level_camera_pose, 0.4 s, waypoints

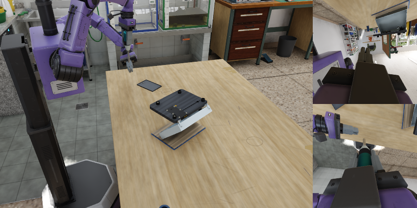R -164 438 1291, -8 100 -6, 58 0 -82, 35. L -163 626 1339, 16 29 -94, 95 -32 7, 2. Base. Camera 827, -1 55 84, 100 1 0
R459610573492600494558500418035 L459656585516529406595468507002 B500500500

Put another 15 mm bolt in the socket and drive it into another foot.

R459609573492600495558500418001 L458652577518510402598499518000
